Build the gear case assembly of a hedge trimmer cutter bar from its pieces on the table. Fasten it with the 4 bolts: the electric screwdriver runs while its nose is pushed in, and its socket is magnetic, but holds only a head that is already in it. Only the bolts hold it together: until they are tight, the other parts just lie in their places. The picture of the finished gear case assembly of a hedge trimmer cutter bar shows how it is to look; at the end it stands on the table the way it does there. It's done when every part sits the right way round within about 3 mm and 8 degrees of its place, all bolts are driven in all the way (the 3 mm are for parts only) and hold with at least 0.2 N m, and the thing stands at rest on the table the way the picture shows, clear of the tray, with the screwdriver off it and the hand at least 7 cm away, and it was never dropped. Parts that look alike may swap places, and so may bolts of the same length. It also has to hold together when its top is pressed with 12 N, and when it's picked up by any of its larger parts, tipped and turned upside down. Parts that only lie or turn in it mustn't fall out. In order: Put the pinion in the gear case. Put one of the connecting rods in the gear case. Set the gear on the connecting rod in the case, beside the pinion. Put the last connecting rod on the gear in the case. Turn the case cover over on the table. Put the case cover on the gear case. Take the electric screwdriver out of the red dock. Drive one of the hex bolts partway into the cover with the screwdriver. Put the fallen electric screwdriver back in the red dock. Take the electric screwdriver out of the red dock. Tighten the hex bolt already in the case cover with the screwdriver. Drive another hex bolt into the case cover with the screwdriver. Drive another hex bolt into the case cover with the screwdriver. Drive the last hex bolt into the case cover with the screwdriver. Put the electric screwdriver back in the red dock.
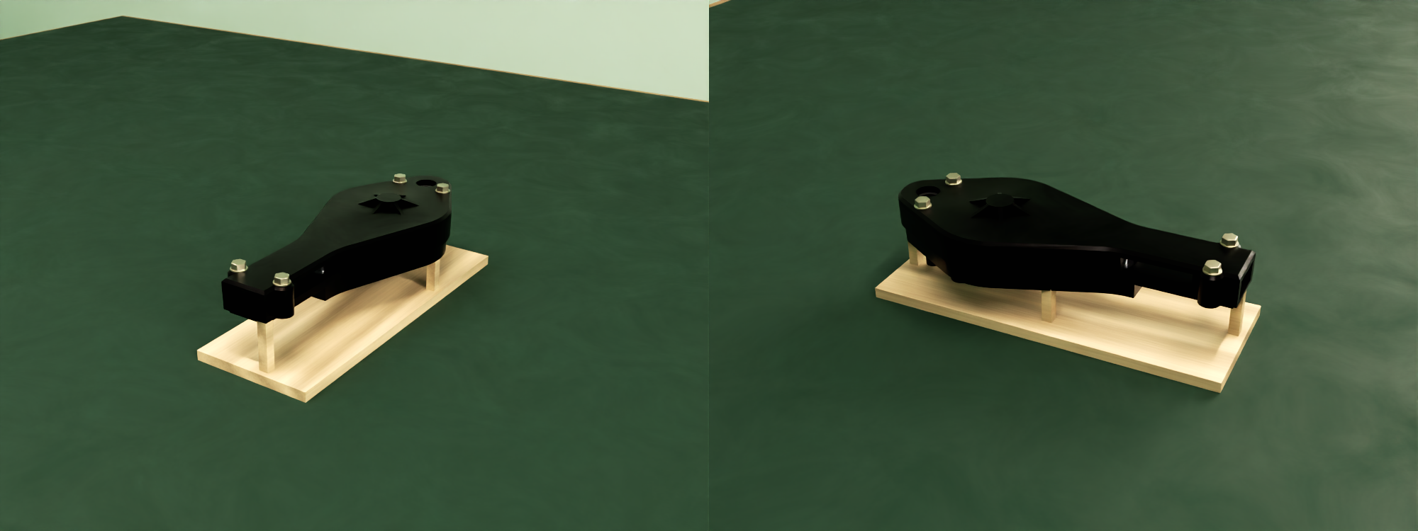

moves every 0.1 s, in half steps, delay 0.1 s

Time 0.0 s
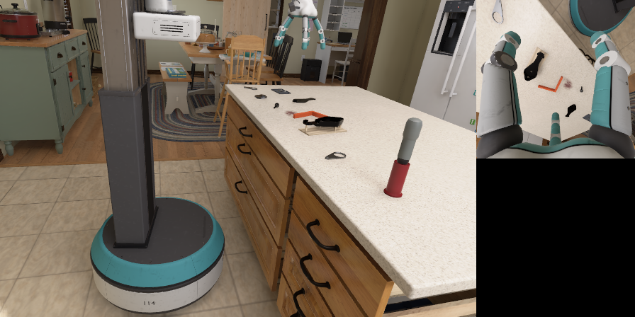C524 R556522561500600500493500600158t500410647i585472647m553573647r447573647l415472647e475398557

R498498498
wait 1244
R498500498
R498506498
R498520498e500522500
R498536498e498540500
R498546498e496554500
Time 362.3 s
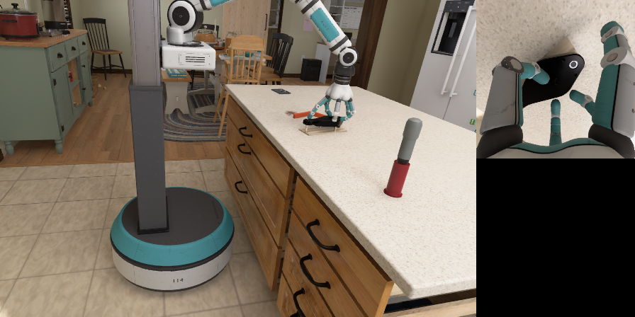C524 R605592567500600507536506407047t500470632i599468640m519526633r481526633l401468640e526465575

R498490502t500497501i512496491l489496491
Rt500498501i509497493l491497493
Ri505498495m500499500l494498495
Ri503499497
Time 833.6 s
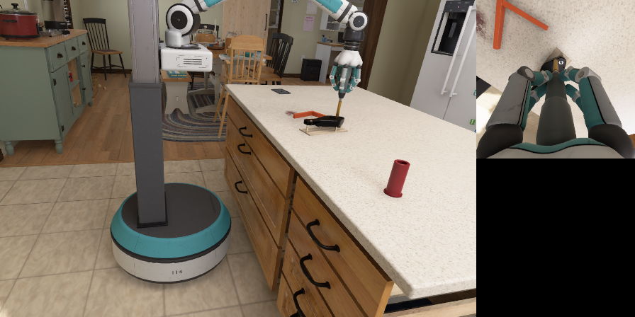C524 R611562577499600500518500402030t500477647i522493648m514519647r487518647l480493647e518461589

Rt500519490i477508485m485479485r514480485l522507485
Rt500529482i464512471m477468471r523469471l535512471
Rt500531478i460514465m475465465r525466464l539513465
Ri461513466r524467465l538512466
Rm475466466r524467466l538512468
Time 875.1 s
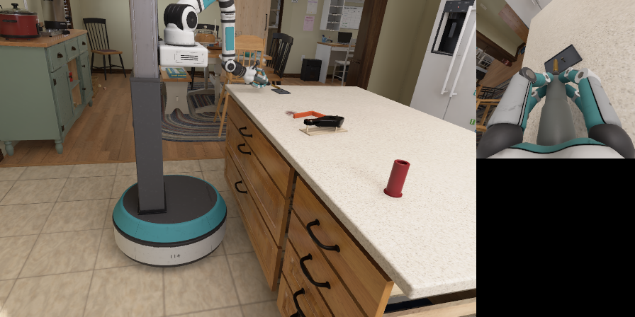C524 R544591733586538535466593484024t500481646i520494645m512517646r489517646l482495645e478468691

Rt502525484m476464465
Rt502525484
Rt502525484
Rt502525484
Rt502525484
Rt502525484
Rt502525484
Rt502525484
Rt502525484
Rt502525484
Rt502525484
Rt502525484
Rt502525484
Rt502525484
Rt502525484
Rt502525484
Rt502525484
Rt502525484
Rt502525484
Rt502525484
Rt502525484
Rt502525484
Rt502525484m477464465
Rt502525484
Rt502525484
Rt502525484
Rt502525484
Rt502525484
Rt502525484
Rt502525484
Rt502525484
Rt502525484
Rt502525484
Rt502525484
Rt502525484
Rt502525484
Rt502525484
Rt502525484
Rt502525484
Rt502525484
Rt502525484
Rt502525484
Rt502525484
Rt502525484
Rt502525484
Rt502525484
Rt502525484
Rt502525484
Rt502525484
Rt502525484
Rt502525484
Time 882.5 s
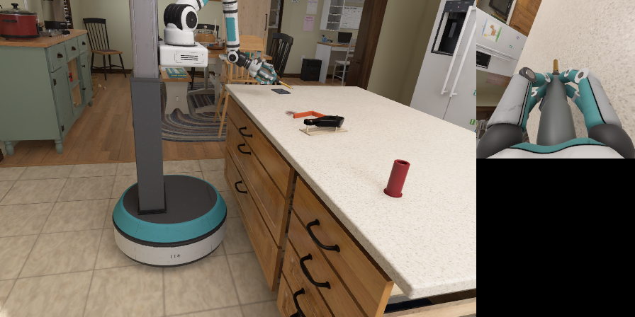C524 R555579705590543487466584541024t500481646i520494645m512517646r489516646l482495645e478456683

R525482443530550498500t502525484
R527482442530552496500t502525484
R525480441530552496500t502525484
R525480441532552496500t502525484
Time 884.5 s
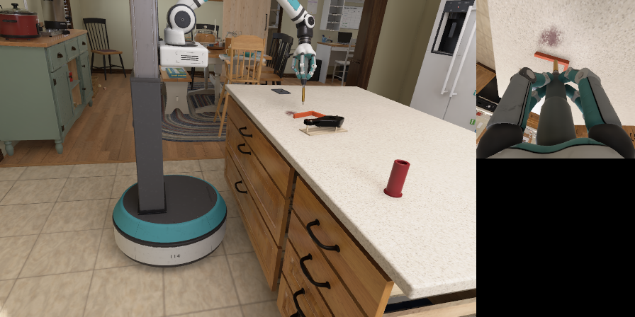C524 R584562632501594467597490476024t500480646i520494645m512517646r489516645l482495645e500447635

R531478414537576486500t503525484i461516463m477464464
R533480412537576486500t503525484
R535480414539574488500t503525484
R534478418539572488500t503525483m476464463
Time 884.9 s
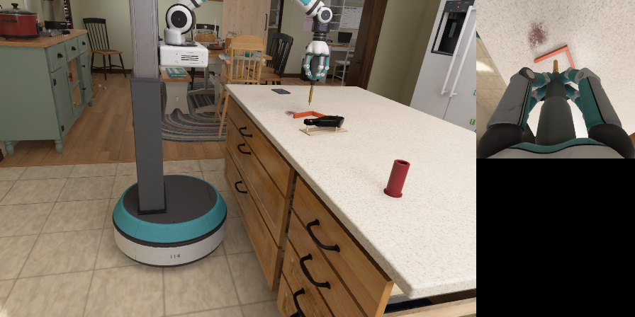C524 R592558615500600496566497425024t500480646i520494645m512516646r489516645l482495645e502448620

R528478424536566490500t503526483i461517463
R521480437532556492500t503526484m477464464
R514486457524538495500t503526483
R507490476514522497500t503526483r526467463
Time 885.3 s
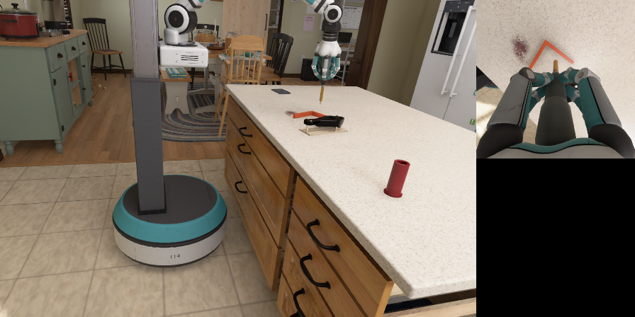C524 R598554600510598520525517405024t500480646i520494645m512516646r489516645l482495645e502450608

R501494490t503526483
R498496498500502500500t503526483
Rt503526483
Rt503526483
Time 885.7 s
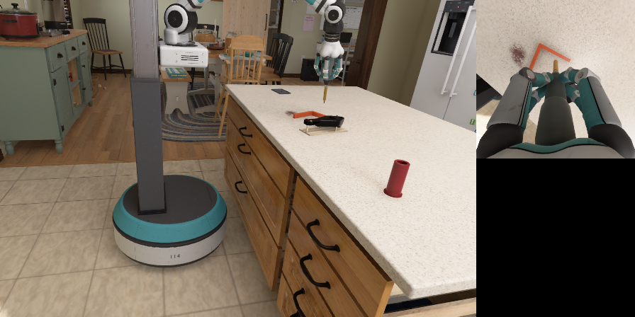C524 R599554598512597523519521404024t500480646i520494645m512516646r489516645l482495645e502451607

Rt503526483
Rt503526483l533509475 B500499500
Rt503526483 B500490500
Rt503526483 B500476500
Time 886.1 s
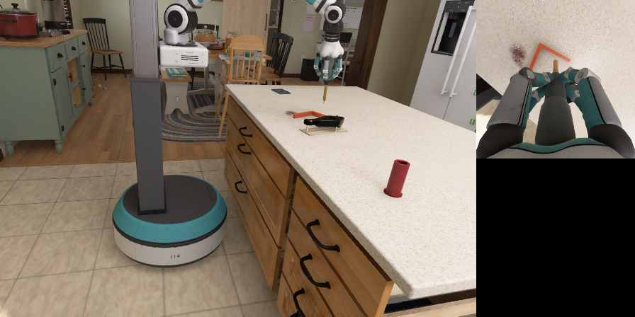C524 R599554598512597523519520404024t500480646i520494645m512516646r489516645l482494645e502451606

Rt503526483 B500462500
Rt503526483 B500451500
Rt503526483 B500445500
Rt503526483 B500445500
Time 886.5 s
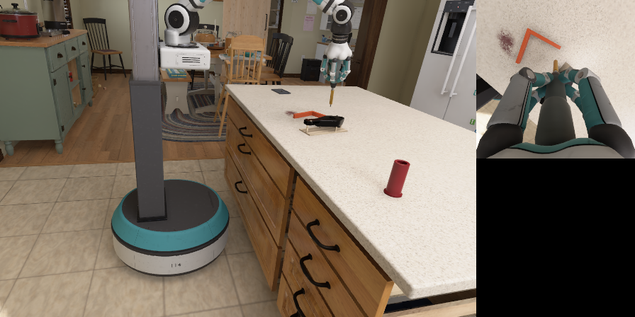C524 R604554577511597523519520404024t500480646i520494645m512516646r489516645l482494645e507451587

Rt503526483 B500450500
Rt503526483 B500460500
Rt503526483 B500474500
Rt503526483 B500489500
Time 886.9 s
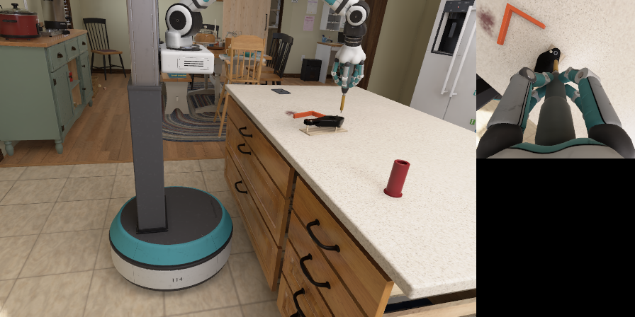C524 R608554559511597523519521404024t500480646i520494645m512516646r489516645l482494645e511451570

Rt503526483
Rt503526483
Rt503526483
Rt503526483
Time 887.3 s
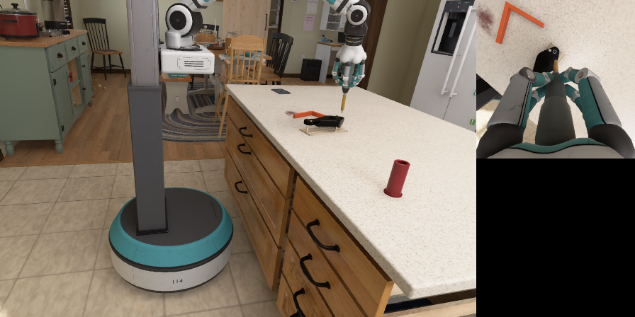C524 R608554560511597523519520404024t500480646i520494645m512516646r489516645l482494645e511451569

Rt503526483r525468464
Rt503526483
Rt503526483
Rt503526483
Rt503526483i461516463
Rt503526483
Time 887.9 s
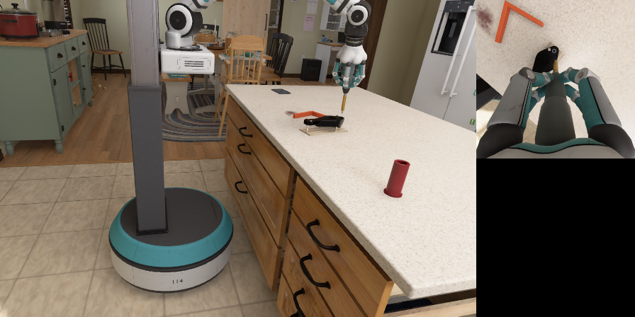C524 R608554560511597523519520404024t500480646i520494645m512516646r489516645l482494645e511451569

R498498500t503526483
R504502502t503526483
R508508506t503526483
R506514506t503526483
R502516504t503526483
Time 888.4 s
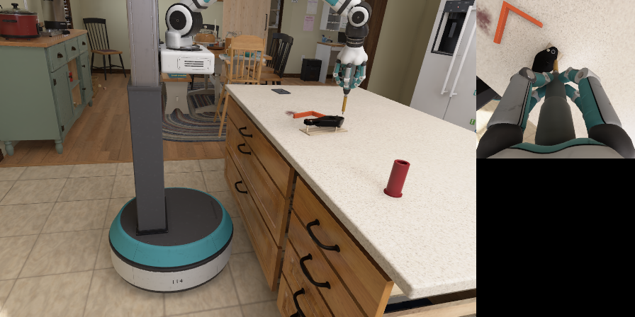C524 R610556561511597523519520404024t500480646i520494645m512516646r489516645l482494645e513453569

Rt503526483m477464465
R498500502t503526483
Rt503526483
Rt503526483
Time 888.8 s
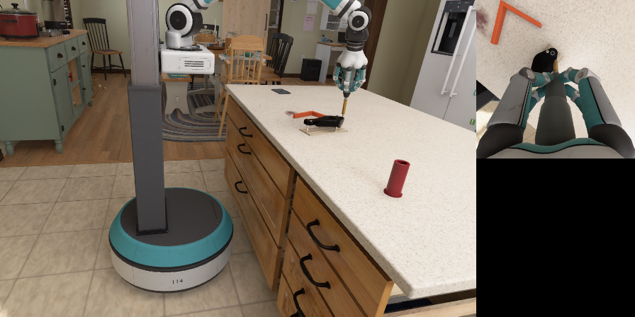C524 R610558561511597523519520404024t500480646i520494645m511516646r489516645l482494645e514453569

Rt503526483
Rt503526483
Rt503526483
Rt503526483
Rt503527483
Rt503527483
Rt503527482
Rt503527482r525468465
Rt503527482
Rt503527482
Rt503527482
Rt503527482m478464465
Rt503527482
Rt503527482
Rt503527482
Rt503527482
Rt503527482
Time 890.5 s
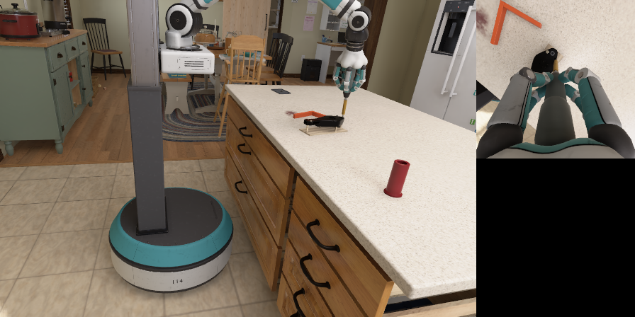C524 R610558561511597523519520404024t500480646i520494645m512516646r489516645l482494645e514453569

Rt503527482
Rt503527482
Rt503527482
Rt503527482
Rt503527482
Rt503527482
Rt503527482
Rt503527482
Rt503527482
Rt503527482
Rt503527482
Rt503527482
Rt503527482
Rt503527482r525468466
Rt503527482
Rt503527482
Rt503527482
Rt503527482m478464466
Rt503527482
Rt503527482
Rt503527482
Rt503527482
Rt503527482
Rt503527482
Rt503527481
Rt503527481
Rt503527481
Rt503527482
R496498502502500500500t503527481r524468466
R496500504504500500500t503527481
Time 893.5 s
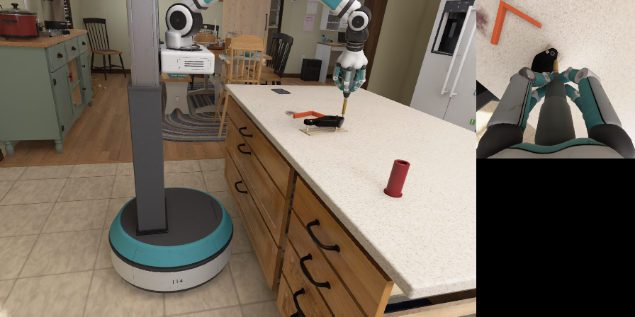C524 R610558561511597523519521404024t500480646i520494645m512516646r489516645l482494645e514453569

R498502504t503527481
R498500502502500498500t503527482
Rt503527482
Rt503527482
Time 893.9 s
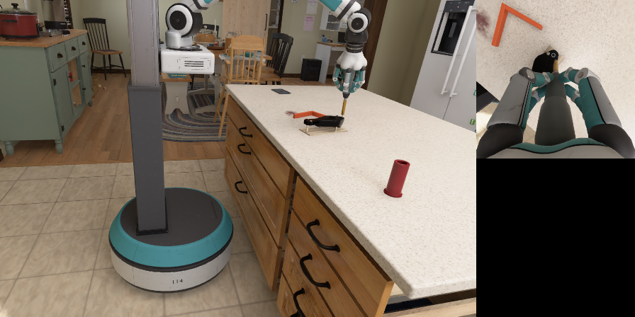C524 R610559562512596525520522405024t500480646i520494645m512516646r489516645l482494645e514453569

Rt503527482
Rt503527482
Rt503527482
R498498500t503527481
R498500500t503527481
R498502500500498502500t503527481
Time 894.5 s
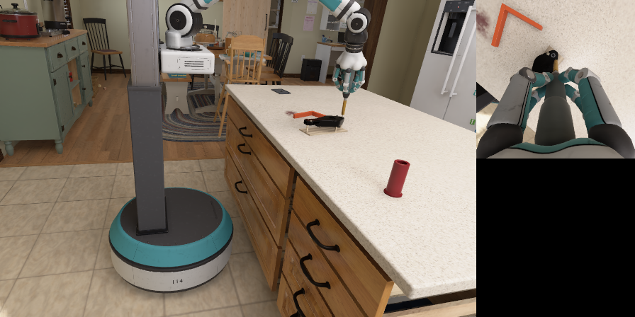C524 R610560562512596525520522405024t500480646i520494645m512516646r489516645l482494645e514454569

R498502498t503527481
R498500498t503527481
R496498496t503527481
R496498500498500500500t503527481
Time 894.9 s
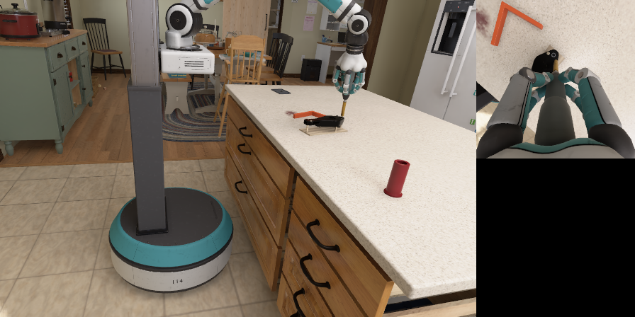C524 R610561562511596525520523405024t500480646i520494645m512516646r489516645l482494645e515455569

R500494506494500502500t503527481
R505492516488500507500t503527481l533509474
R509494524482502509500t503527481
R510494528478500509500t503527481
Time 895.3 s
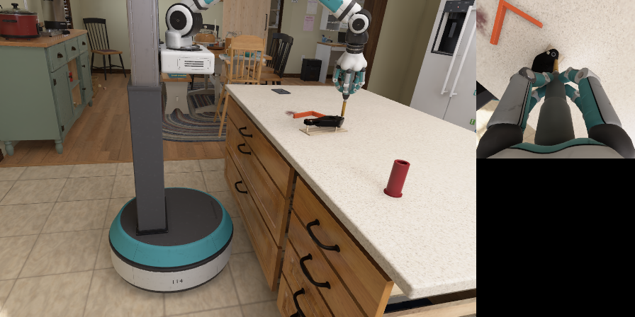C524 R611560563508598519519517403024t500480646i520494645m511516646r489516645l482494645e516455572

R512492527478500509500t503527482r525469467
R511492525480500509500t503528481
R509494524484500509500t503528481
R505496516488500505500t503528481
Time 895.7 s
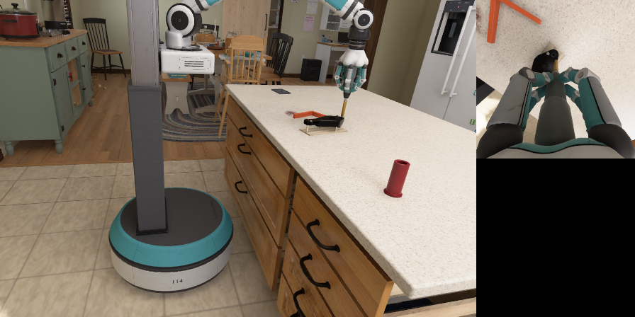C524 R614560569501600504519504402024t500480646i520494645m512516646r489516645l482494645e520459578

Rt503528482m478465467
R498496502t503528481
Rt503528481m478464466
R498496500t503528481m478464465
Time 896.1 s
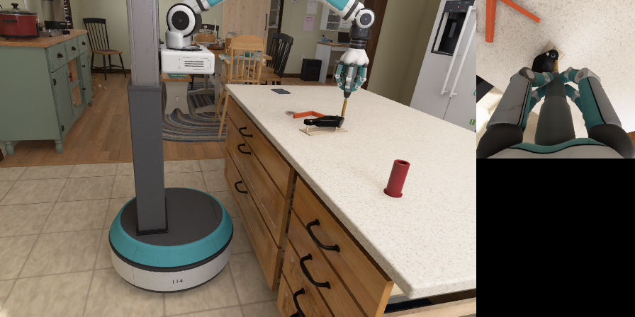C524 R614560570500600500518501402024t500480646i520494645m512516646r489516645l482494645e520459579

Rt503528481m478464466
R498500500t503528481
R498506500t503528481
R498508500t503528481r524469467
R498510500t503528481i460515462
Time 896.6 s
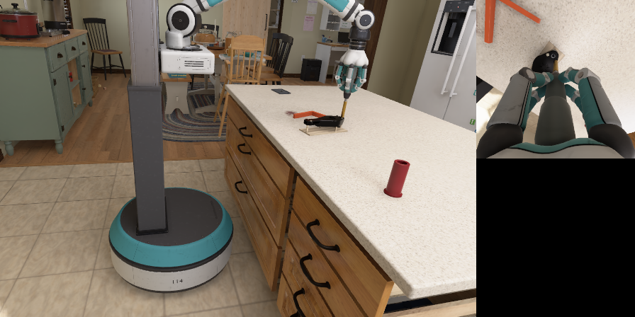C524 R614561570500600500518501402024t500480646i520494645m512516646r489516645l482494645e520460579

R496512500t503528481
Rt503528481m478465467
Rt503528481
R498508500t503528481
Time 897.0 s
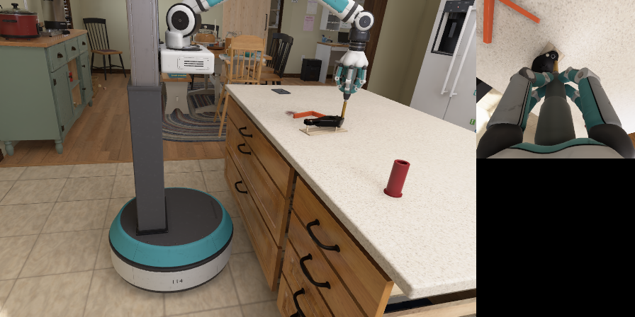C524 R614562570500600500518500402023t500480646i520494645m512516646r489516645l482494645e521460579

Rt503528481m478464466
R496508500t503528481
R496508500t503528481
Rt503528481m479465468r524469468
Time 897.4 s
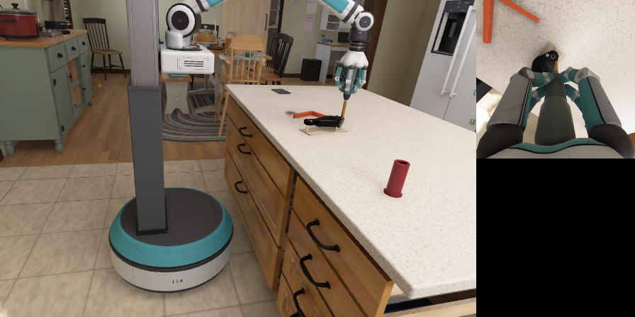C524 R614562570500600500518500402023t500480646i520493645m512516646r489516645l482494645e521460579

Rt503528481
Rt503528481m478465467
Rt503528481
Rt503528481
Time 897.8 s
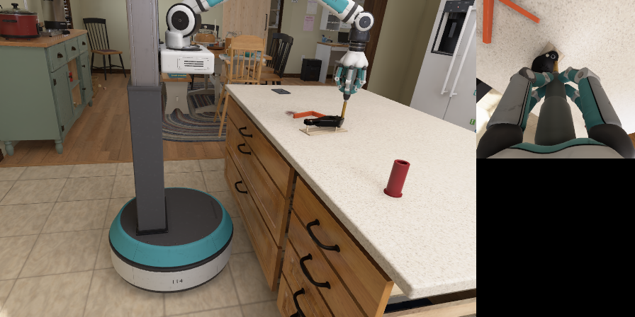C524 R614562570500600500518500402023t500480646i520493645m512516646r489516645l482494645e521460579

Rt503528481i461516462
R498508498t503527482i462516464m480467471r523470470l532508476
R498512498t503524485i465515469m483470476r521473475l528507481
R496516500t503522487i467515472m484472479r519475478l525506484
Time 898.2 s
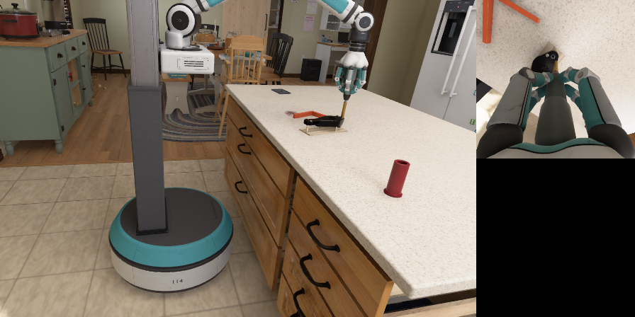C524 R614563570500600500519500402024t500480646i520493645m512516646r489516645l482494645e521461579

R496516500t503520488i469514474m486474481r518476479l524505485
R496518500t503519489i470514476m487475483r518477481l522505487
R496520500t503519489i471514477r517478482l522504487
R496520500t500520488i473509482m483476481r516477482l526508482
